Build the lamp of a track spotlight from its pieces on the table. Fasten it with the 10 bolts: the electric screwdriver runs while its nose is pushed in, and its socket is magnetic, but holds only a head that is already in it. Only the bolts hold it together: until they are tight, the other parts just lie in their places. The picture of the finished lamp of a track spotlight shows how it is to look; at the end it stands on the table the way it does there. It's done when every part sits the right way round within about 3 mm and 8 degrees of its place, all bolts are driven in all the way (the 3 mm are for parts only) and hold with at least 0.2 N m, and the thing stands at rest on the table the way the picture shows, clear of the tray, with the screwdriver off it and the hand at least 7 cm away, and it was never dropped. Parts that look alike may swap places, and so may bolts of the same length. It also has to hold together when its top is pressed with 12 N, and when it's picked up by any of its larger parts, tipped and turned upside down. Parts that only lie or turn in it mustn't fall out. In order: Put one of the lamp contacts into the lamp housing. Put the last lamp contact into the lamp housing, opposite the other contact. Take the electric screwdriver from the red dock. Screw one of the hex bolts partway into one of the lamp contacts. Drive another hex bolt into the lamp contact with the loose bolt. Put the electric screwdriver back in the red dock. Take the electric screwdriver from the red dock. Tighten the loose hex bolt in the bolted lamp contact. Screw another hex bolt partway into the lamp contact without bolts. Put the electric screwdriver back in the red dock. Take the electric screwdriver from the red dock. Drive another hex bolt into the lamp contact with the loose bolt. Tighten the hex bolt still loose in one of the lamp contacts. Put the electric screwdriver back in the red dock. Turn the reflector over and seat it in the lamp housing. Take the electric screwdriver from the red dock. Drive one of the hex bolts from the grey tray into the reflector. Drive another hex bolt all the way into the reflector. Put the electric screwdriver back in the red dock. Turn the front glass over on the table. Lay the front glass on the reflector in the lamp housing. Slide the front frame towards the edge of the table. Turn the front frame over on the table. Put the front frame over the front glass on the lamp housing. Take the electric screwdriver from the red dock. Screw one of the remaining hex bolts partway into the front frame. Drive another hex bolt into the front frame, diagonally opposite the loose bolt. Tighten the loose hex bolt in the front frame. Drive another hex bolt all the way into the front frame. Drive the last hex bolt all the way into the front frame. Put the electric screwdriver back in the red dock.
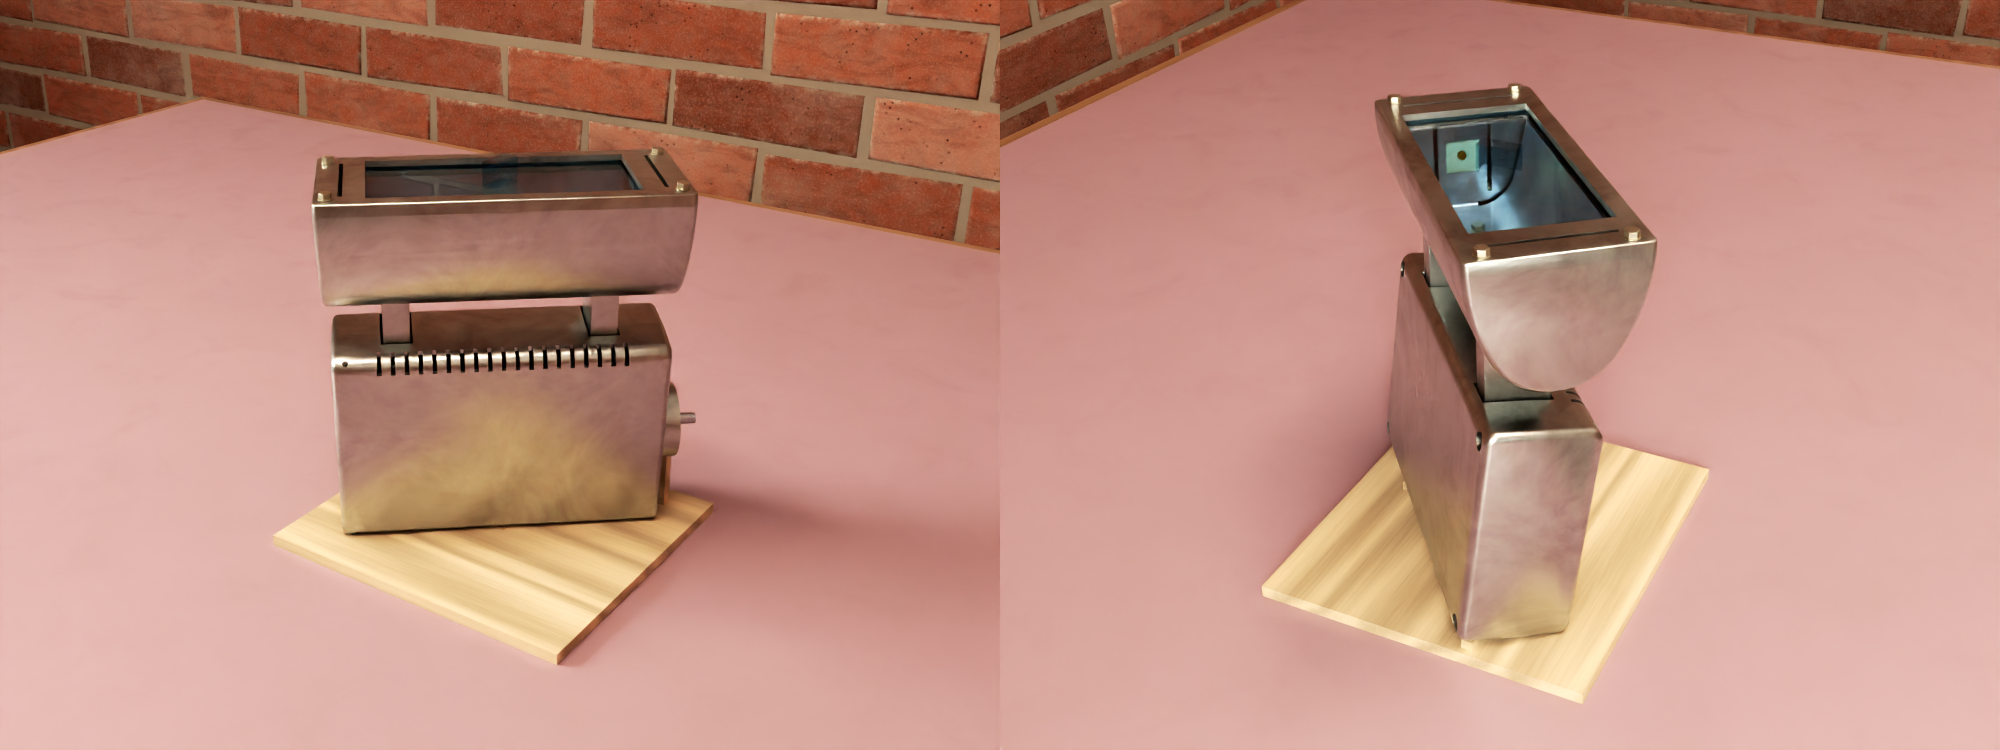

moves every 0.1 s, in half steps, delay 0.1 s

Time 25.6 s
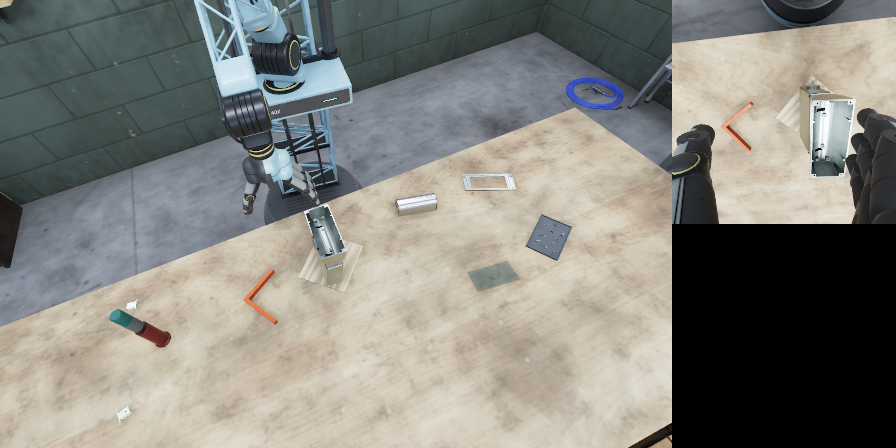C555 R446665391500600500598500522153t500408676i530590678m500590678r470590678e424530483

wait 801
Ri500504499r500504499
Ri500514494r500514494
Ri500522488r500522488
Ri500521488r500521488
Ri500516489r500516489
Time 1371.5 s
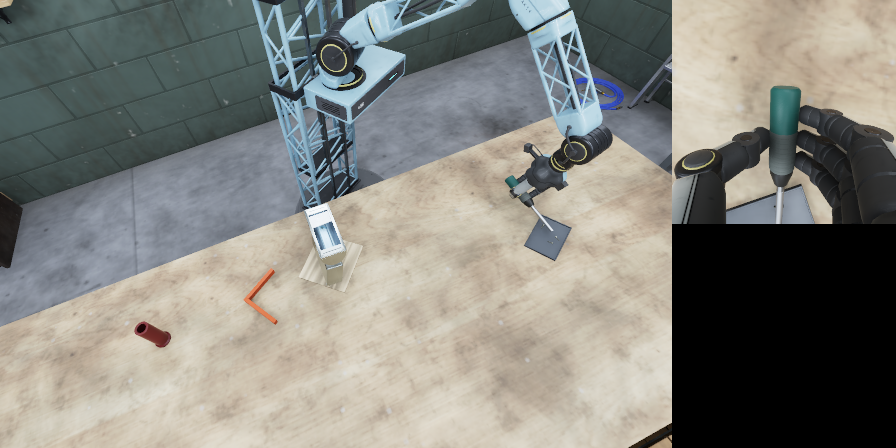C555 R634721429485595527588500548026t500474675i530523678m500523678r470523678e592578479

hold
hold
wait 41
R503498497
R507500496501502501500
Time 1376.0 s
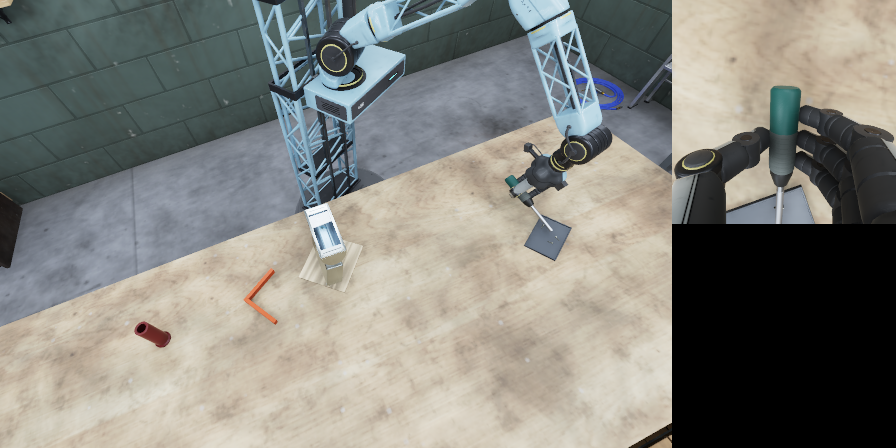C555 R634721429485595527588500548026t500474675i530523678m500523678r470523678e592578479

R512504492501504501500
R516506488501504501500
R513506488503504500500e509524492
R510508488
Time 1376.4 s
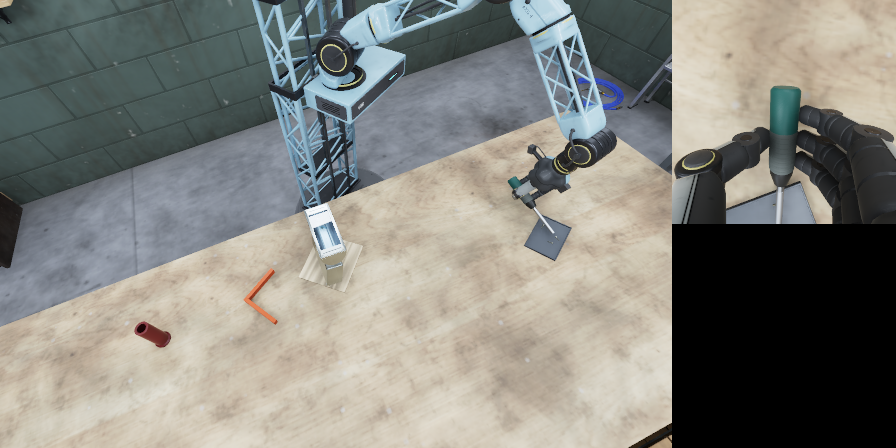C555 R637722427485595529589501546026t500474675i530523678m500523678r470523678e593583477

R506504486
R505500485499496499500
R498500480500492500500
R491500478500488500500
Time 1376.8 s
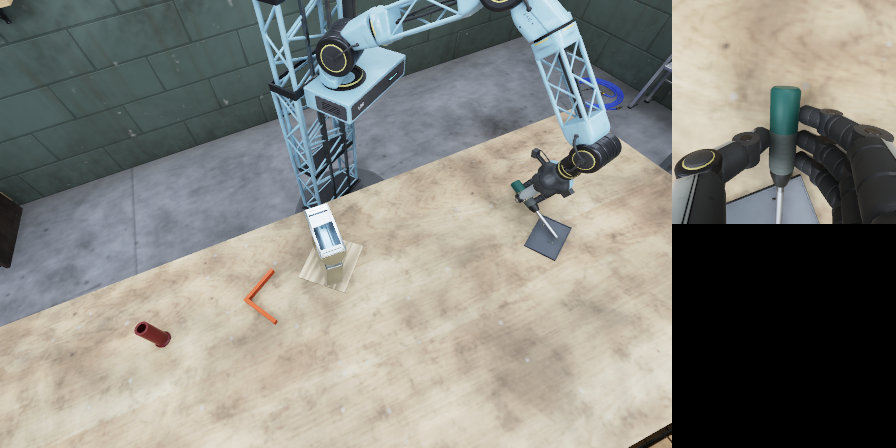C555 R638723424485595529588500547026t500474675i530523678m500523678r470523678e594585475

R499498484500496500500
R517498498500510500500i500489497
R536500510500526500500
R548498516500538500500
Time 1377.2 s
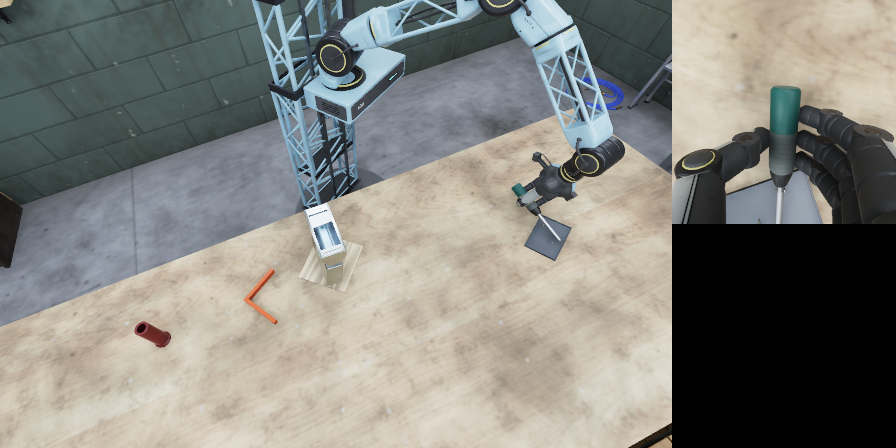C555 R639723422485595529588500547026t500474675i530523678m500523678r470523678e594586474

R552496515500542500500i500488496
R554498508500544500500
R554500499501544499500
R550500495501542499500e510520499
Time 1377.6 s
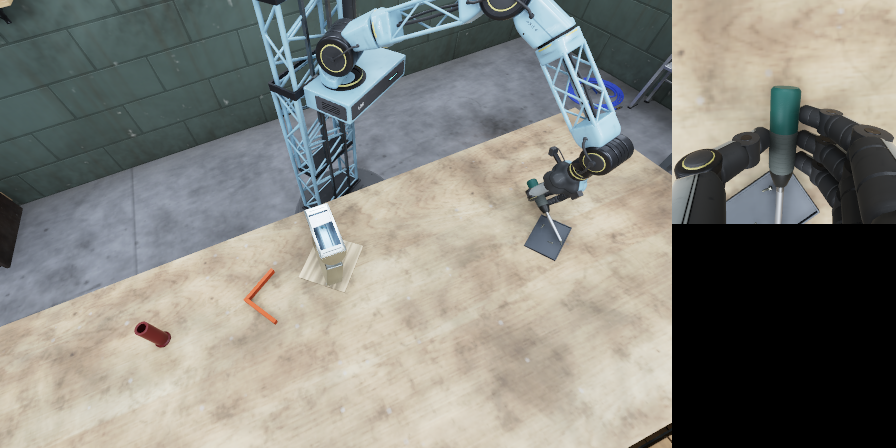C555 R651723424495595532599501514026t500474675i530523678m500523678r470523678e596591474

R543498487499538499500
R535498481499534499500
R519498477501526499500
R502498473501516499500
